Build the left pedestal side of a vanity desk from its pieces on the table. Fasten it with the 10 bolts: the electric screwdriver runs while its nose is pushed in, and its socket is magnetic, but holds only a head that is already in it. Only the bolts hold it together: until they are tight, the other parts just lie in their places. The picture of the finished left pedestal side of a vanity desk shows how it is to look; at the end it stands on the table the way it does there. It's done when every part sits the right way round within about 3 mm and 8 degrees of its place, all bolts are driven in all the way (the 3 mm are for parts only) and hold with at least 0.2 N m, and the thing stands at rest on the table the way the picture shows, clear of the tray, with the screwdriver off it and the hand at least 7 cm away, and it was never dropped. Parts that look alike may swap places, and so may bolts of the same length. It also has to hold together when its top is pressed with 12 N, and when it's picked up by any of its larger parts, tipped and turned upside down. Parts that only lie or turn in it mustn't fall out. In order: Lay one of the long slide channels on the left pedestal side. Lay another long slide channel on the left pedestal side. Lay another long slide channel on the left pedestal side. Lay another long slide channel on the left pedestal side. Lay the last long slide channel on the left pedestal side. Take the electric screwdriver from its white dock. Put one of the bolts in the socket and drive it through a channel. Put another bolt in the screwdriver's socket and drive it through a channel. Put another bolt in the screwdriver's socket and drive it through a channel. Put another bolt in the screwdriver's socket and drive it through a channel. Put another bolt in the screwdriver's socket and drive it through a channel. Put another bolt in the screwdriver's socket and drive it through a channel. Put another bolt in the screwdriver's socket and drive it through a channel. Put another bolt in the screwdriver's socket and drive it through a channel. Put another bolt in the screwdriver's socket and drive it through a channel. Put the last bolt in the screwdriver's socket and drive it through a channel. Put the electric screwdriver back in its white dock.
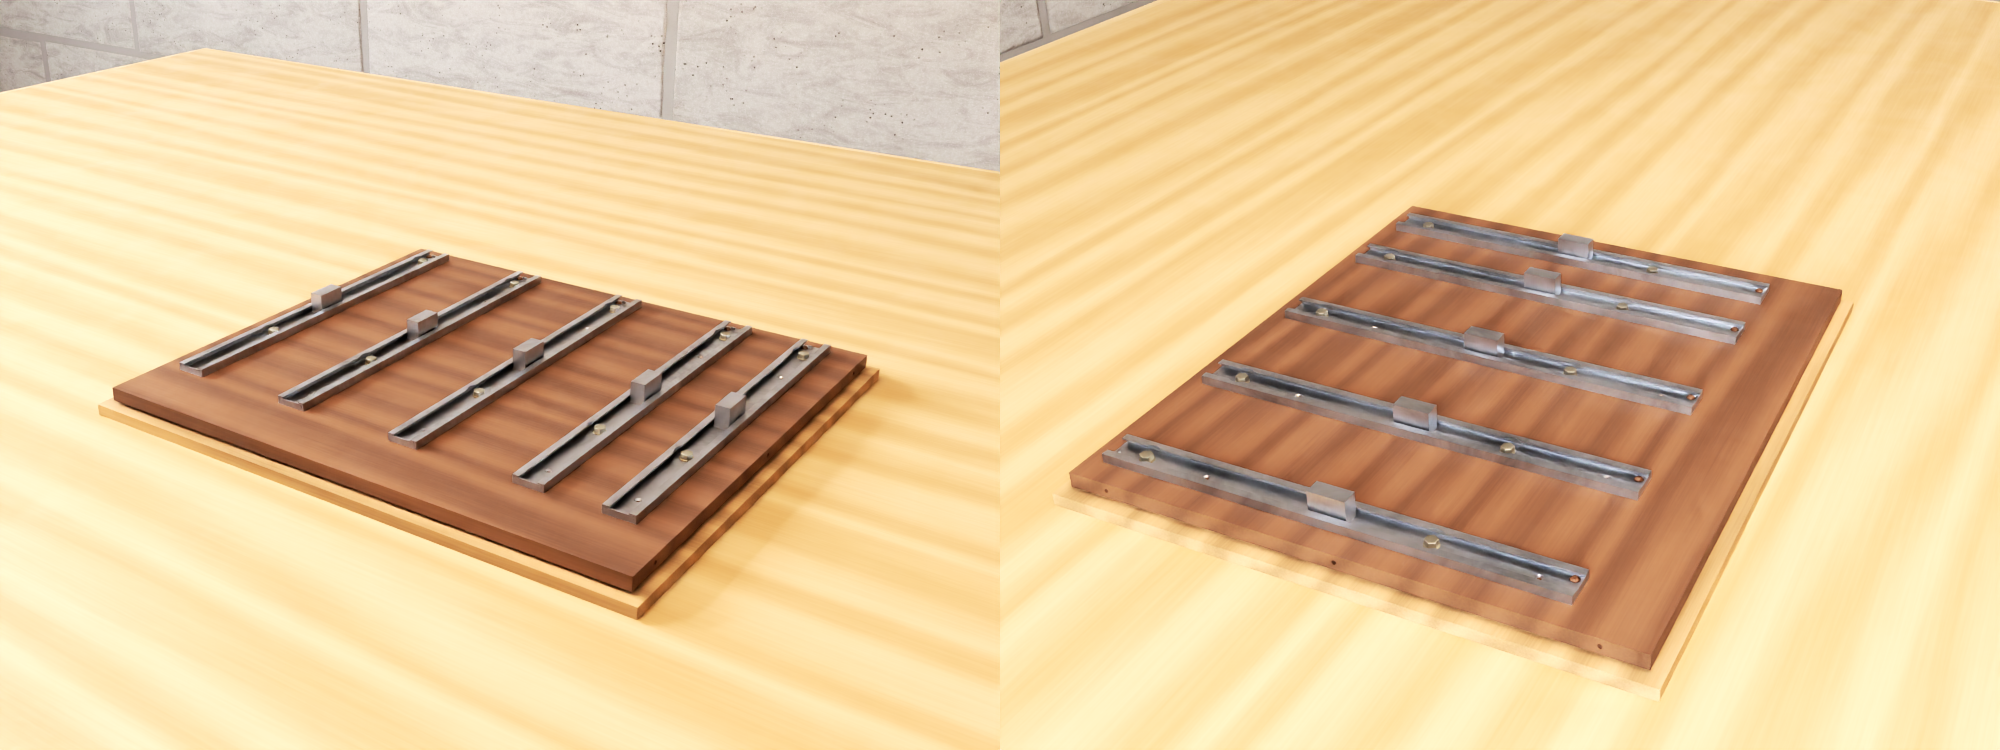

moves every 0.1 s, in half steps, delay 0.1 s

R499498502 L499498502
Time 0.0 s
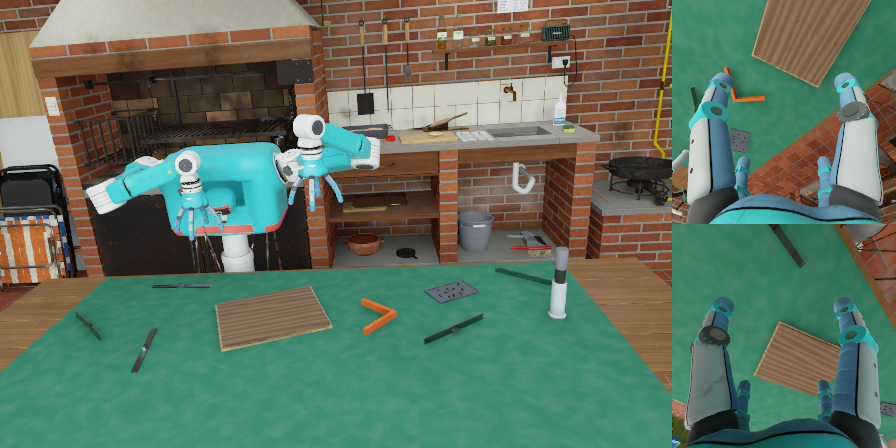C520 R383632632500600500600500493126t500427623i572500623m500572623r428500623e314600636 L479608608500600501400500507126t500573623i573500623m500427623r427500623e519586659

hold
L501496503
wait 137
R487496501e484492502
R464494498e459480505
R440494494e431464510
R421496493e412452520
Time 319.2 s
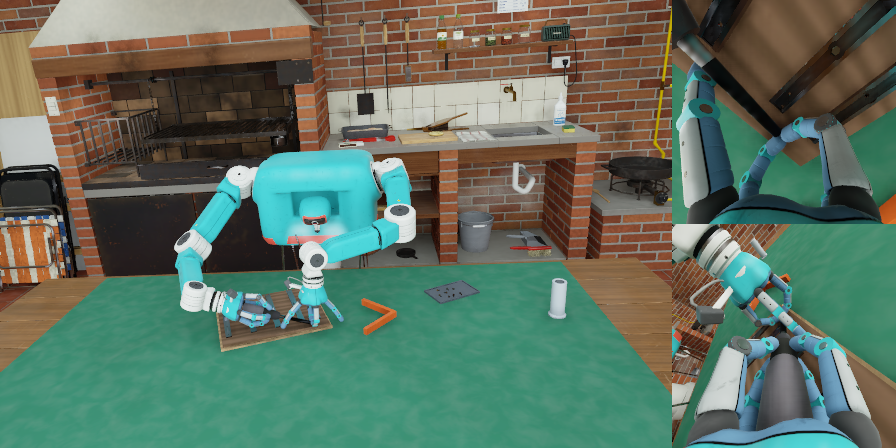C520 R438681577594534502467594490023t500483623i517500623m500519622r481500623e371652646 L471693578491600498473499596000t500505610i587500616m500494610r413500616e540631611

R504496502548520500500t499522487i471499482m495471481
R503498503543518501500t499522487i471499482m495471481r532500479
R501496503534514501500t499522487i471499482m495471481
R501496503519508501500t499522487i471499481m495471481r531500479
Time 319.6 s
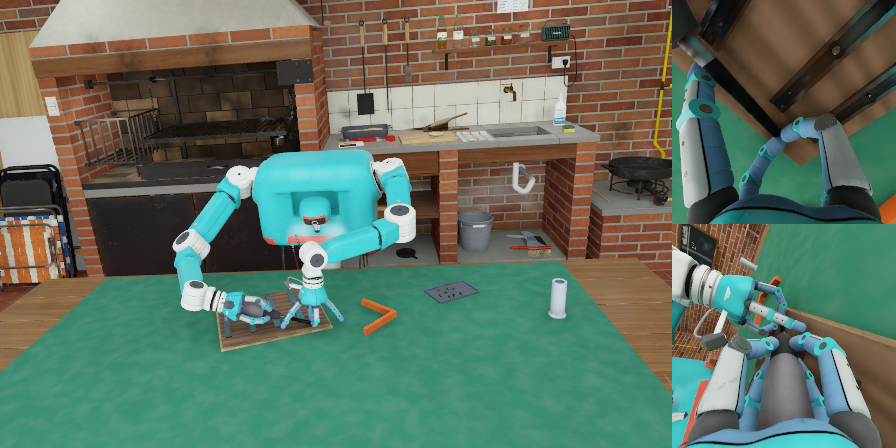C520 R439681577594534500468589532023t500483623i517500623m500519622r481500623e370652646 L471693578491600498473500596000t500505610i587500616m500493610r413500616e540631611

R503496503489496500500t499522487i471499481m495471480
R502496505461484501500t499522487i471499481m495471481r531500480
R502496505440476499500t499522487i471499481m495471481e502504501
R502496505429472499500t499522487i471499481m495471481
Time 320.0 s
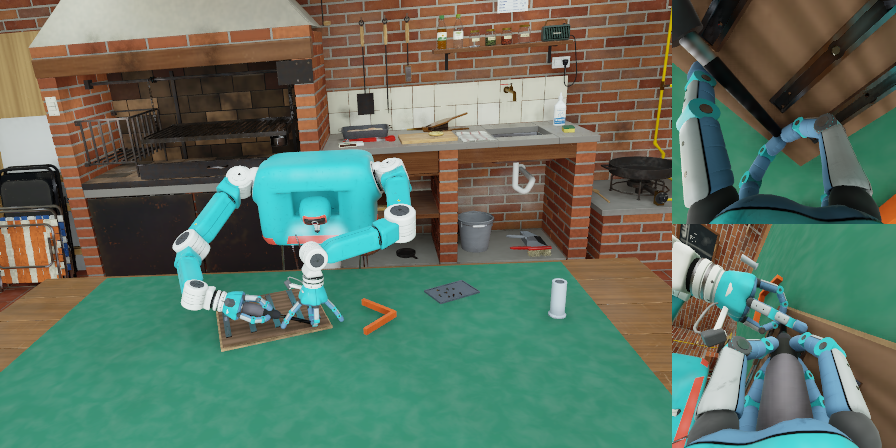C520 R439681578594534501467593517023t500483623i517500623m500519622r481500623e369652647 L471693578491600498473499596000t500505610i587500616m500493610r413500616e540631611

R503496503426470500500t499522487i471499481m496471481
R503496503425470499500t499522487i471499481m496471481
R502496501426470500500t499522488i471499482m496471481
R502496501427470498500t499522487i471499482m496471481
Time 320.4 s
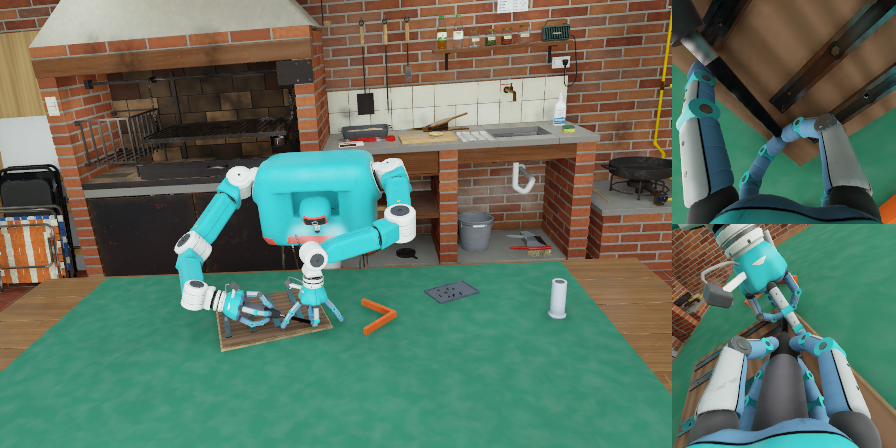C520 R439681578594534503470586459023t500483623i517500623m500519622r481500623e371654647 L471693578491600498473499596000t500505610i587500616m500494610r413500616e540631611

R503494499430472497500t499522487i471499482m496471481r532500479
R500496500437474500500t499522487i471499482m496471481
R498494499452480500500t499522487i471499482m496471481
R495492496470488500500t499522487i471499482m496471481r531500480
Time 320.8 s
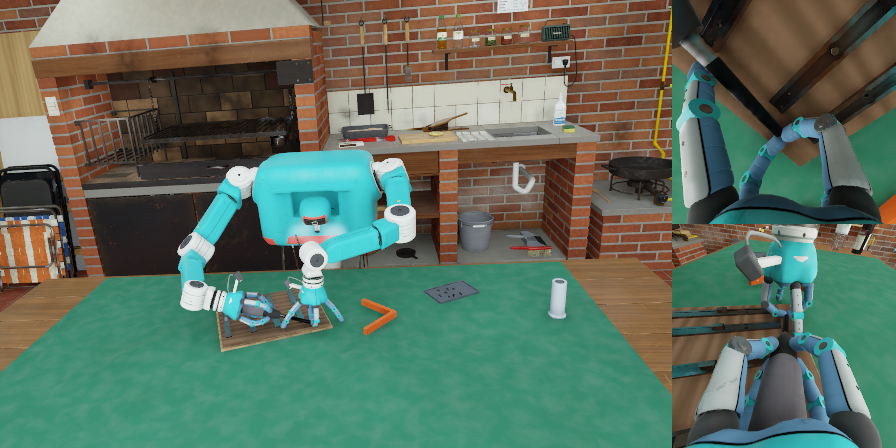C520 R439680578594535505483556419023t500483623i517500623m500519622r481500623e373655646 L471693579491600498473499596000t500505610i587500616m500494610r413500616e540631611

R489492495485494500500t499522486i471499481m496471481
R486490498t499522487i471499481m496471481r531500479
R481490499t499522487i471499482m496471481r532500479
R481490499t499522487i471499482m496471481 Lm500502499
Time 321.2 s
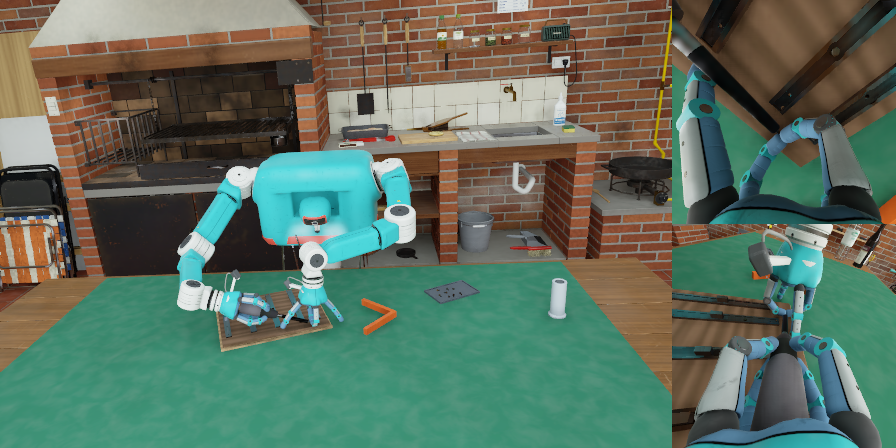C520 R436679577594535505487548413023t500483623i517500623m500519622r481500623e373654646 L470693578491600498473499596000t500504610i587500616m500495609r413500616e540631611

R487494499t499522487i471499481m496471481
Rt499522487i471499481m496471481r531500479
Rt499522487i471499482m496471481
Rt499522487i471499481m496471481
Rt499522487i471499481m496471481
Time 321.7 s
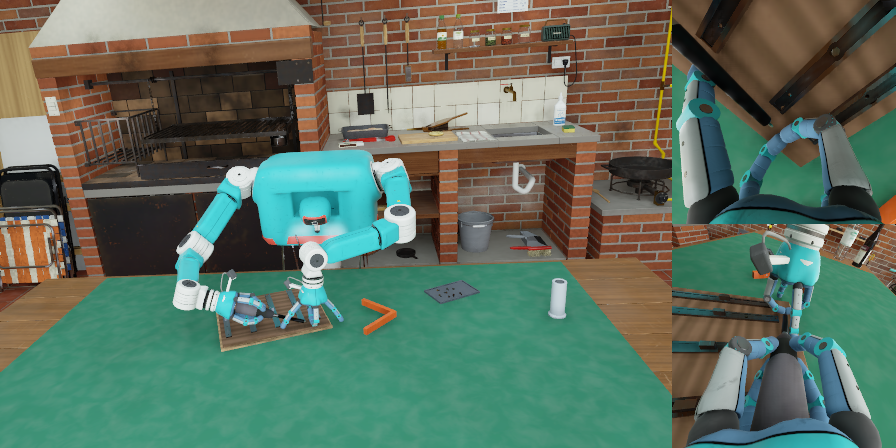C520 R434679577594535505486548413023t500483623i517500623m500519622r481500623e373653646 L470693578491600498473499596000t500504610i587500616m500495610r413500616e540631611

Rt499522487i471499481m496471481
Rt499522486i471499481m496471481
Rt499522486i471499481m496471481
Rt499522487i471499481m496471481
Rt499522487i471499481m496471481
Rt499522487i471499481m496471481
Rt499522487i471499481m496471481
Rt499522487i471499481m496471481
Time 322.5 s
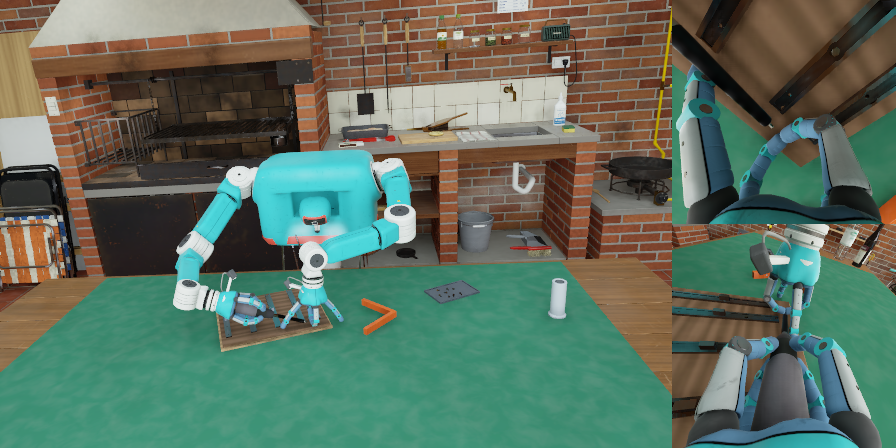C520 R434679577594535505486548413023t500483623i517500623m500519622r481500623e373653646 L470693578491600498473499596000t500504610i587500616m500495610r413500616e540631611

Rt499522487i471499481m496471481
Rt499522487i471498481m496471481
Rt499522487i471498481m496471481
Rt499522487i471498481m496471481
Rt499522487i471498481m496471481
Rt499522487i471498481m496471481
Rt499522487i471498481m496471481r532499479
Rt499522487i471498481m496471481r532499479
Rt499522487i471498481m496471481r531499479
Rt499522487i471498481m496471481r531499479
Rt499522487i471498481m496471481r531499479
Rt499522487i471498481m496471481r532499479
Rt499522487i471498481m496471481r532499479
Rt499522487i471498481m496471481r531499479
Rt499522487i471498481m496471481r531499479
Rt499522487i471498481m496471481r531499479
Rt499522487i471498481m496471481r532499479
R495490502t499522487i471498481m496471481r532499479 L501492503m500501500
R483478499t499522487i471498481m496471481r531499479e486486498 L501480503t500503501i504500497m500498501r496500497
R475466503499500502500t499522487i471498481m496471481r531499479 L507464505t500506501i508500494m500495501r492500494
R472456510500500506500t499522487i471498481m496471481r531499479 L518448510500498500500t500506501i509500493m500493501r491500493
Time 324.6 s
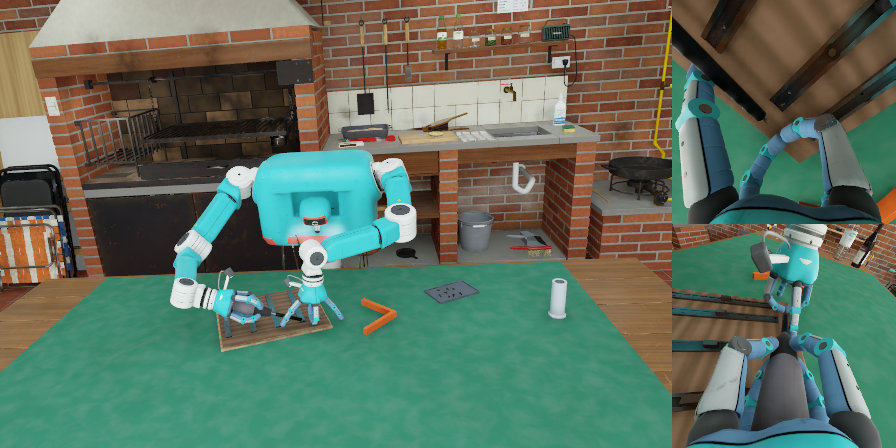C520 R432677576593535505486548413023t500483623i517500623m500519622r481500623e371652645 L471690579491600498473499596000t500506610i588500615m500495610r412500615e541630611

R481450525499500517500t499522487i471498481m496471481r532499479 L531442513502486501500
R497448549500500532500t499522487i471498481m496471481r532499479 L546448515504468500500
R518448570500498546500t499522487i471498481m496471481r532499479 L556466517506446500500t500501500
R536446586499498554500t499522487i471498481m496471481r531499479 L562482522506422500500r499500499
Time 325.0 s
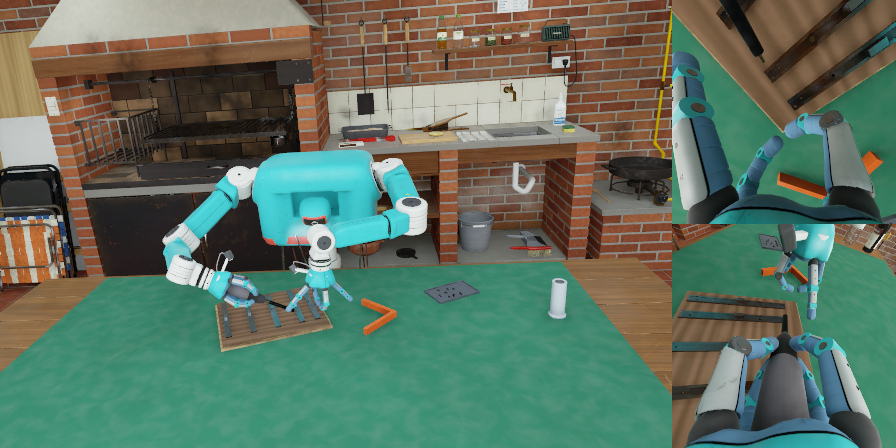C520 R429667584586551505478545413023t500483623i517500623m500519622r481500623e361647649 L478680581491600499457498590009t500511611i596500609m500489611r405500609e549625610

R544444592500498558500t499522487i471498481m496471481r532499479 L567494526509406499500
R544448596500500558500t499522487i471498481m496471481r532499478 L567498526509400499500
R542448598499500560500t499522487i471498481m496471481r532499478e509408467 L565498525509398499500
R540448597499500560500t499522487i471498481m496471481r532499478 L565498525509398499500
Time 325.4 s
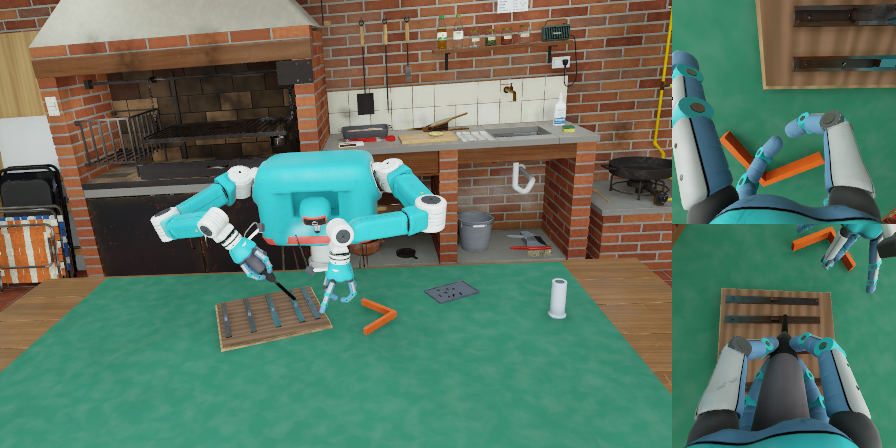C520 R437659601560580505464533413023t500483623i517500623m500519622r481500623e354631648 L491679585492600499413494550010t500511611i596500609m500488611r404500609e563625612

R539450594500500558500t499522487i471498481m496471481r532499478 L566498523509398499500
R540456592500500556500t499522487i471498481m496471481r532499478 L567500521509396499500
R533470577499500549500t499522487i471498481m496471481r532499478 L567500521507396499500
R525492554499500534500t499522487i471498481m496471481r532499478 L566498523506398500500
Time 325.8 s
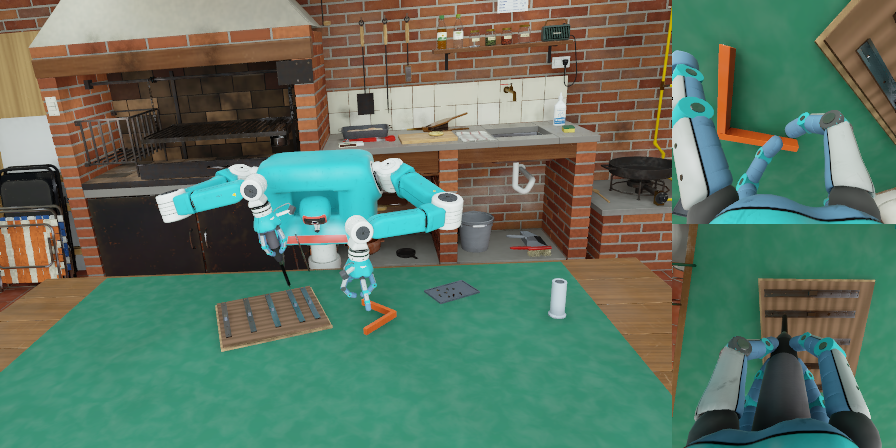C520 R445649623515599504453511412023t500483623i517500623m500519622r481500623e365612637 L507680590494600500406494465010t500511611i596500609m500488611r404500608e576626617

R515510532499502519500t499522488i471498481m496471482r532499479 L564494522504398500500
R507516514501500509500t499522487i471498481m496471481r532499479 L568496520505398498500
R503512503t499522487i471498481m496471482r532499479 L570496520507398499500
R502504501501500498500t499522487i471498481m496471482r532499479 L569496522507396499500
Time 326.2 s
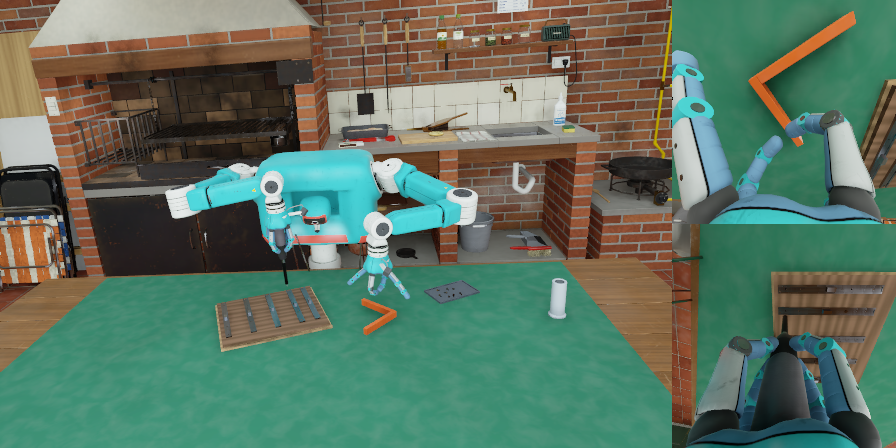C520 R447652629502600503452504412023t500483623i517500623m500519622r482500623e375608633 L522680595495600499456497410010t500511611i596500609m500488611r404500608e589625625

Rt499522487i471498481m496471482r532499479 L566498523505398498500
R499494502t499522487i471498481m496471482r532499479 L567498521503398499500
Rt499522487i471498481m496471482r532499479 L567498521503396499500
Rt499522487i471498481m496471482r532499479 L565498525505396498500
